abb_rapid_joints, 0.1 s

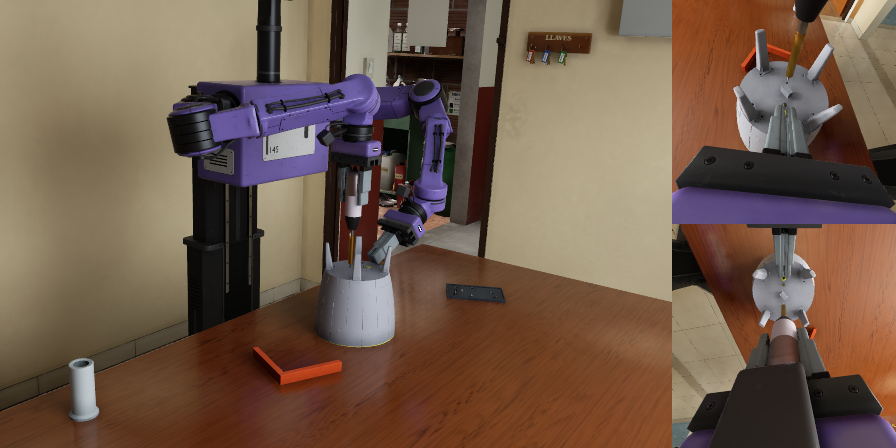R joints 91 49 101 110 50 126 106, 464 -169 307, 0 0 -100, 100 2 0, 35. L joints 103 15 47 87 21 -36 82, 477 -94 164, -14 -81 -57, -99 17 0, 2. Torso joints 783. Base. Camera 1288 -1297 619, -59 77 -26, 79 62 4
T_ROB_R: MoveAbsJ [91.3,48.5,101.2,109.9,50.1,126.5,106.1], vmax, fine, tool0;
T_ROB_R: g_MoveTo 35.4;
T_ROB_L: MoveAbsJ [102.8,14.5,46.8,87.3,21.1,-35.6,82.1], vmax, fine, tool0;
T_ROB_L: g_MoveTo 2.0;
Set_torso [783.2];
Set_base [0.0,0.0,0.0];

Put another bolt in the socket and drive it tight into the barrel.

T_ROB_R: MoveAbsJ [91.0,48.7,101.2,110.3,50.0,126.2,106.4], vmax, fine, tool0;
T_ROB_R: g_MoveTo 25.6;
T_ROB_L: MoveAbsJ [102.8,14.6,46.8,87.4,21.0,-35.5,82.0], vmax, fine, tool0;
T_ROB_L: g_MoveTo 6.0;
